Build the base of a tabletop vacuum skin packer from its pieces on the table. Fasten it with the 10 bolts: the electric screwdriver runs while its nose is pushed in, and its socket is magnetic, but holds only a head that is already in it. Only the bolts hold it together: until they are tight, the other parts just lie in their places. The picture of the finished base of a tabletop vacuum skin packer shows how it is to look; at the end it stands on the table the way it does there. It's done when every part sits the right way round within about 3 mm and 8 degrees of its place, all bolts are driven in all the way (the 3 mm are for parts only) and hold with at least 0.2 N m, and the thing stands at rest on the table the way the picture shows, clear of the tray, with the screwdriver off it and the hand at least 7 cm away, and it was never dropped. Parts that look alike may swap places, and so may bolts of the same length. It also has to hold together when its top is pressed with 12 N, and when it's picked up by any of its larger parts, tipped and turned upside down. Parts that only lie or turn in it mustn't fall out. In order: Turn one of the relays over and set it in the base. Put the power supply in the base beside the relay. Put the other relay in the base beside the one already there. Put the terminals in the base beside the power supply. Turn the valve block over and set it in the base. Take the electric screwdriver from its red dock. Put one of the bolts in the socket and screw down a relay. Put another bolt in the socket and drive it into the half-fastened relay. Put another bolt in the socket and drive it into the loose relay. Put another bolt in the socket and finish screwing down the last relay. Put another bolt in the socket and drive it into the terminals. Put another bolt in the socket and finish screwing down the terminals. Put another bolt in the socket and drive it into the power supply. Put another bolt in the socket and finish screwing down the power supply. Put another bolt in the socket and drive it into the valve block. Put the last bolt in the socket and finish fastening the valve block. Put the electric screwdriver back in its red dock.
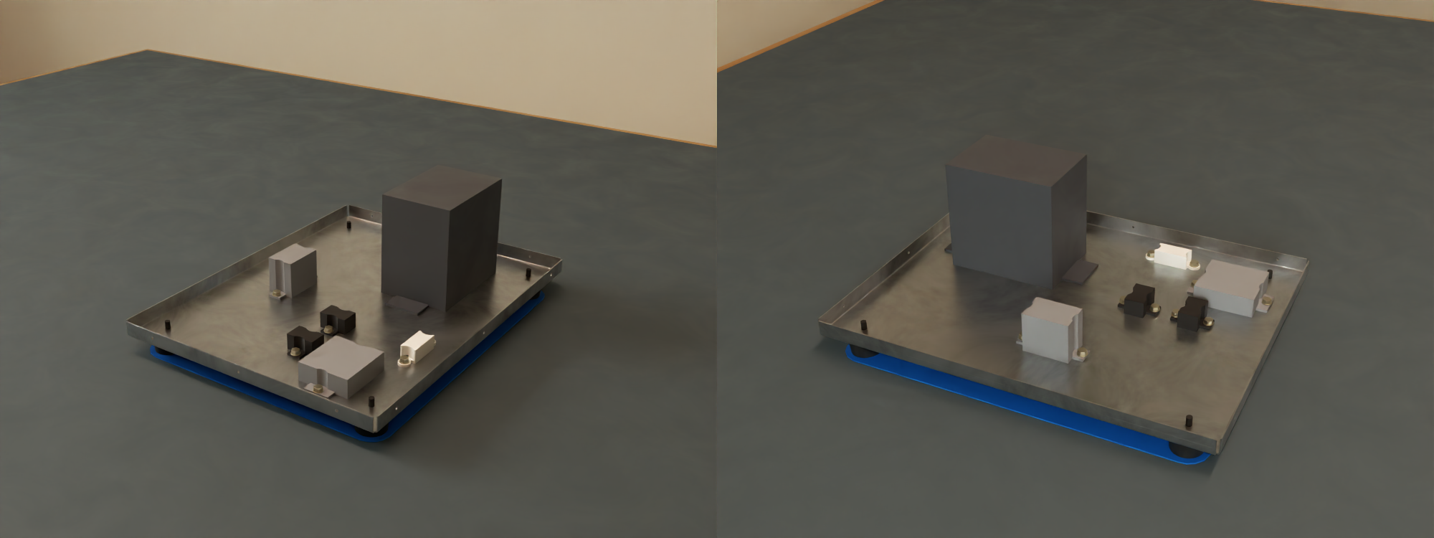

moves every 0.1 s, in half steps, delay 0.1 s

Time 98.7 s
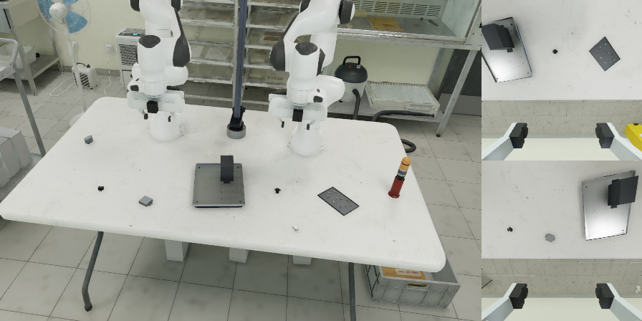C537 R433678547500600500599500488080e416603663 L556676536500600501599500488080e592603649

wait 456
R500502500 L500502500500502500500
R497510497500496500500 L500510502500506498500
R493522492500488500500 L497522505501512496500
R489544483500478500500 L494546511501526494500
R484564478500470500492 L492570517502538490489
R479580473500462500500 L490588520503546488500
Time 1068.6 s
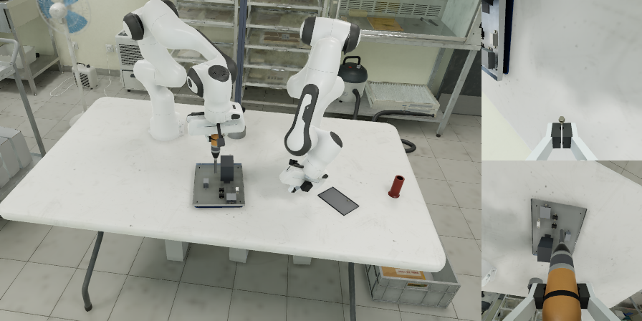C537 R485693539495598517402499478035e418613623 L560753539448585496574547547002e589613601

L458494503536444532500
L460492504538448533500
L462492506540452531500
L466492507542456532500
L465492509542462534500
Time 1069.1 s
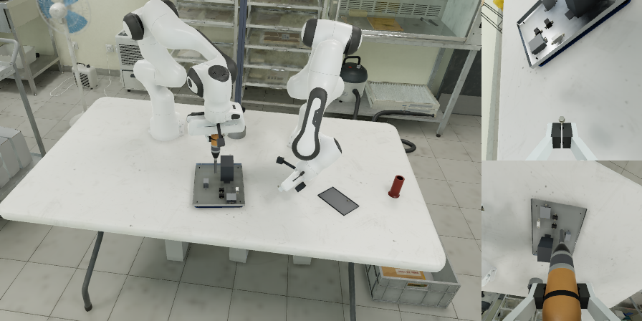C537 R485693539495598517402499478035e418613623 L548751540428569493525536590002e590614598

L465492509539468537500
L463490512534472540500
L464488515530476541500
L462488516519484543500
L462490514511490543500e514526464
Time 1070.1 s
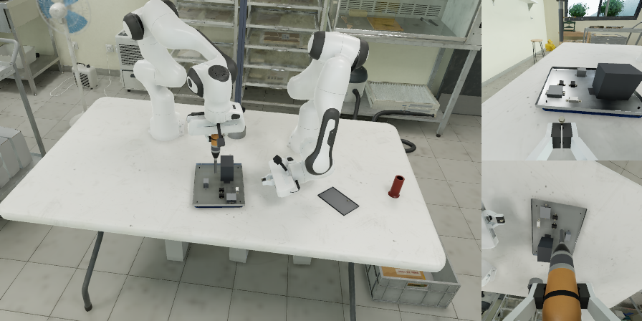C537 R485693539495598517402499478035e418613623 L532747545403522486486500599002e595622587

hold
L500500500
L500500500500498500500
hold
hold
R510500502
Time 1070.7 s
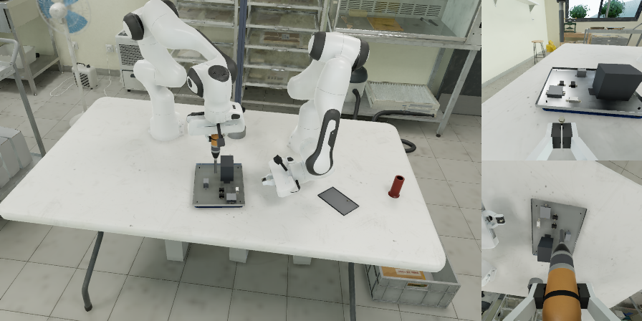C537 R485693539495598517402499478035e418613623 L532747545403522485485500599002e595622587

R524500503
R551504509
R575508512
R593510514
R597510515
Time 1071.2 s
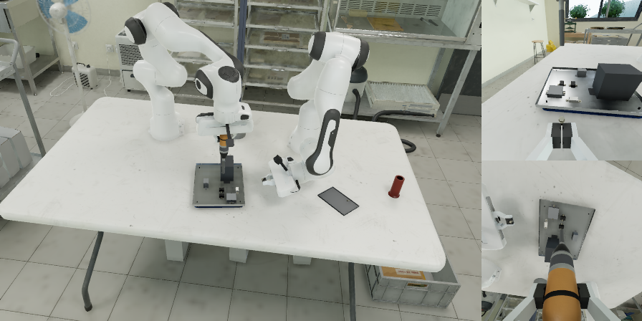C537 R498695541495598517402498478035e422617617 L532747545403522486485500599002e595622588

R597510517
R595512514
R593512514
R589510513
R571506511
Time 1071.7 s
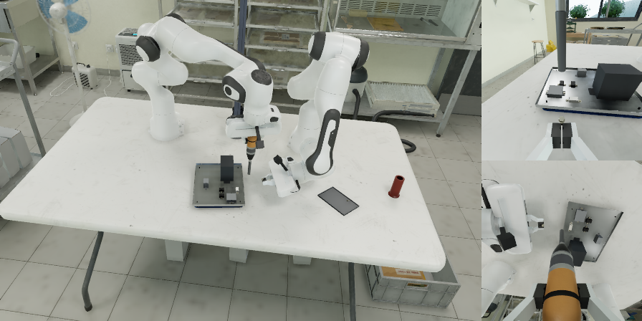C537 R524698544494598517402498479035e434628607 L532747545403522486485500599002e595622588

R545506510
R522502505
R508500502 L500500500
hold
hold
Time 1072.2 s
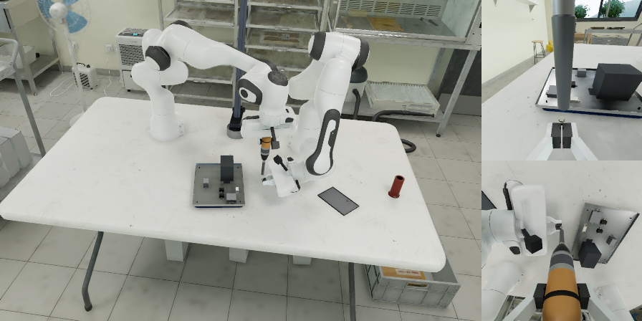C537 R532699546495598517402499478035e438630606 L532747545403522486485500599002e595622587

hold
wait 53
R502504498
R504510499
R502512498
R500510498
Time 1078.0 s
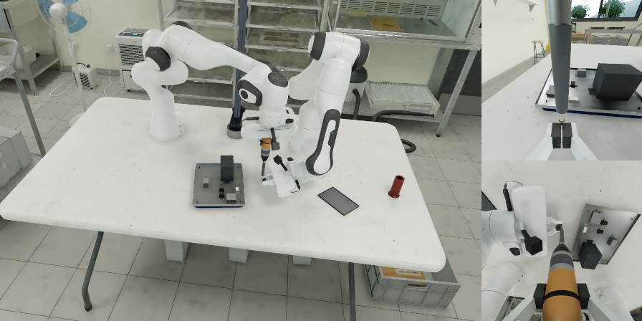C537 R533701546495598517402499478035e438631605 L532747545403522486485500599002e595622587

R500510500
R500508500
R500504500
R500502500
hold
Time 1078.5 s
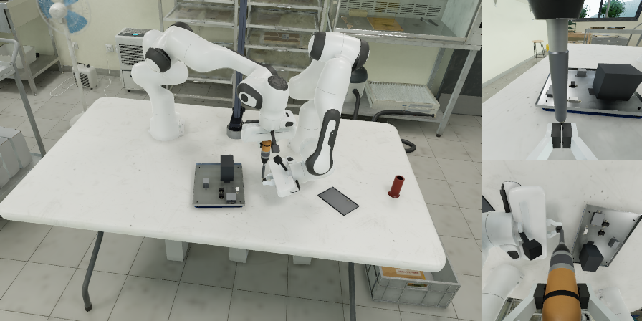C537 R533703546495598517402499478035e438632605 L532747545403522486485500599002e595622587

R500500500
R500502500
R500502500500504500500
R500502500500518500500
R500500500500532500500
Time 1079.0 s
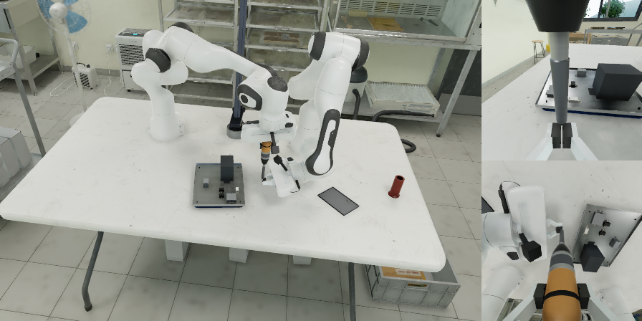C537 R533704546496598517401499484035e438632605 L532747545403522486485500599002e595622587

R500500498500536500500
R498500498500536500500
R498502500500538500500 L500498500
R500500500500538500500
R500500500500536500500
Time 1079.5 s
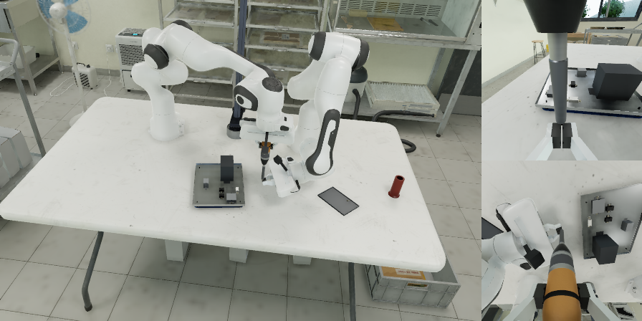C537 R533704545502598517402499520035e437629607 L532747545403522486485500599001e595622587

R500500500500536500500
R500500500500536500500
R500500500500538500500
R500500500500538500500
R500500498500536500500
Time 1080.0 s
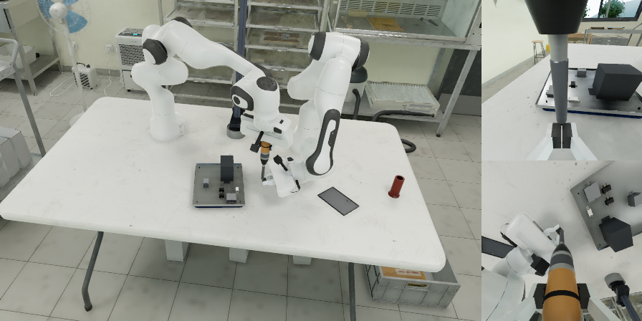C537 R533704545508598515415499553035e436626609 L532747545403522486485500599002e595622587

R500500498500536500500
R500500500500536500500
R500500500500538500500
R500500500500534500500
R500498500498518500500
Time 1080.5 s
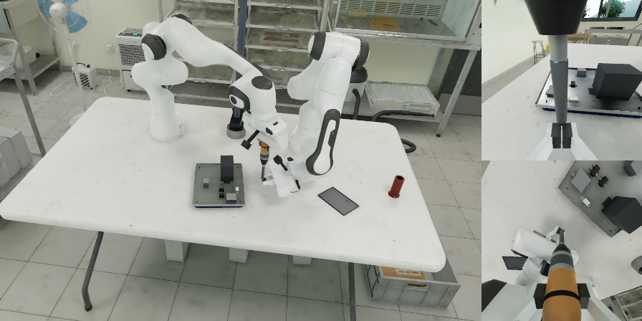C537 R533704545513598512439498579035e435624612 L532747545403522486485500599002e595622587

hold
R500500500500500500500
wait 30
R500498500
R500496500
hold
R500494500
hold
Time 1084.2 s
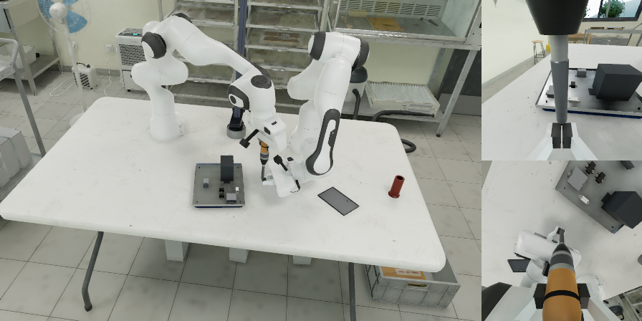C537 R533704545513598512440498580035e435623612 L532747545403522486485500599002e595622588

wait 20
R500500500
R500502500
hold
R500500500
R500502500500498500500
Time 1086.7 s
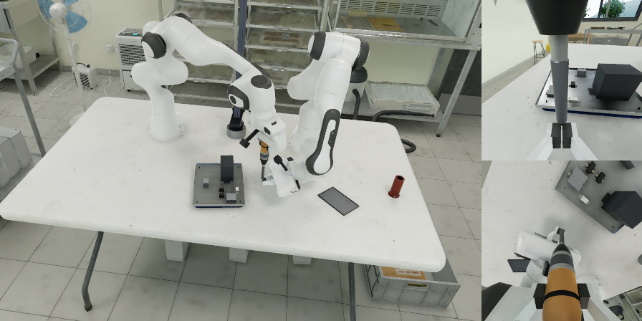C537 R533704545513598512440499580035e435623612 L532747545403522486485500599002e595622588

R500502500500486500500
R500502500500472500500
R500502500500464500500
R500502500500462500500
R500500500500462500500
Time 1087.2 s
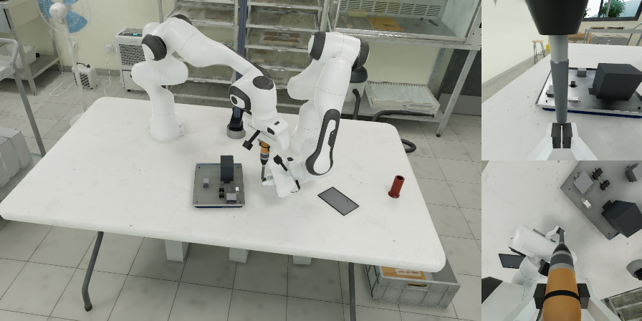C537 R533704545510598514424498565035e436626610 L532747545404522485485500599002e595622587

R500500500500464500500
R500500500500464498500
R500500500500462500500
R500500500500462500500
R500500502500464500500
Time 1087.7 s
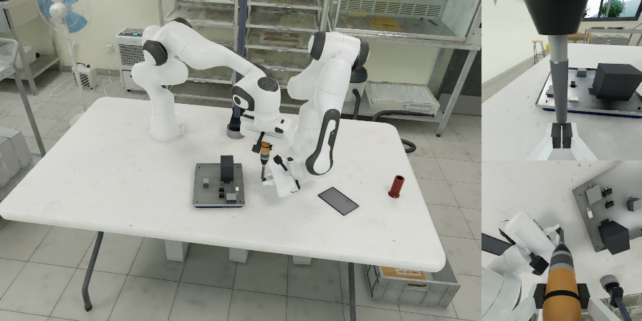C537 R533704545504598517406498534035e437629607 L532747545404522486485500599002e595622588

R500500500500464500500
R500500500500462500500
R500500500500462500500
R500500502500464500500
R500500500500464500500
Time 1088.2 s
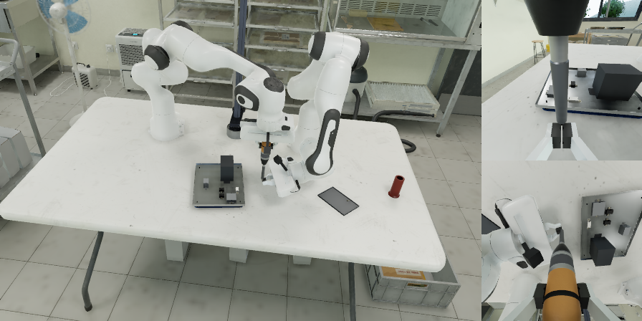C537 R533704545498598518400498499035e438631605 L532747545403522486485500599002e595622588

R500500502500466500500
R500498500500478500500
R500500500500492500500
hold
hold
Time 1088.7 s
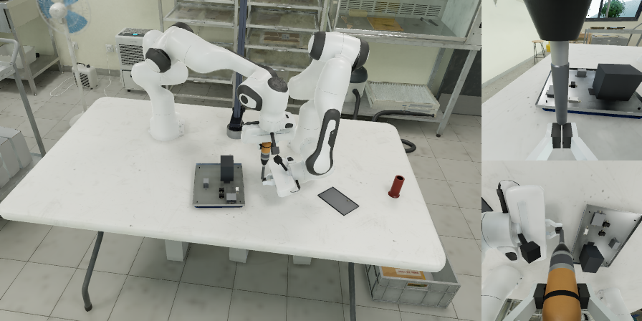C537 R533705546495598517402498478035e438632604 L532747545403522486485500599002e595622588

hold
hold
Re507494508
hold
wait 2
R500498500
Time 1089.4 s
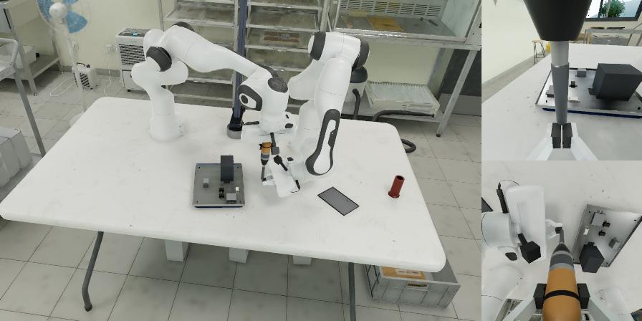C537 R533705546495598517402498478035e439631605 L532747545403522486485500599002e595622588

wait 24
R500496500
hold
hold
R500496500
hold
hold
hold
hold
hold
hold
hold
hold
hold
hold
hold
hold
hold
hold
hold
hold
hold
R500498500
hold
hold
hold
hold
hold
hold
hold
hold
hold
hold
hold
hold
hold
hold
L500502500500500500514
L500502500500500500511
hold
hold
hold
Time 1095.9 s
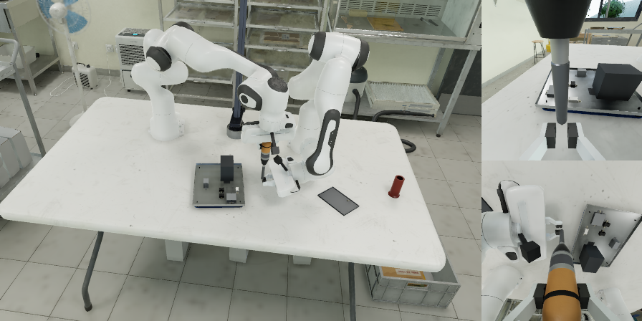C537 R533705546495598517402498478035e439631606 L532747545403522486485500599013e595622587

hold
hold
hold
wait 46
R500494500 L502500500
R498492500 L508498502
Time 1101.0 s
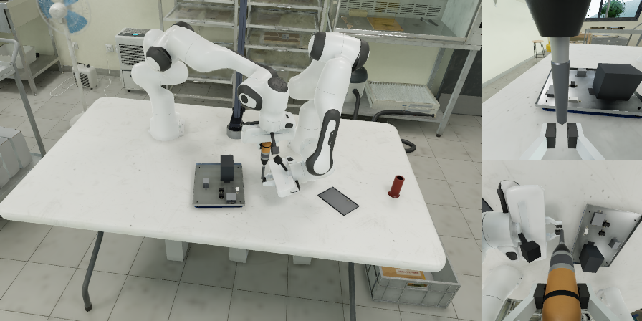C537 R533705546495598517402498478035e439631606 L532747545403522486485500599013e595622587

R492486500 L518496500500500498500
R477484501 L531494498501500496500
R452490504 L549496490503498488500
R429500507 L564500479507498479500
R410508509 L578506461509498469500
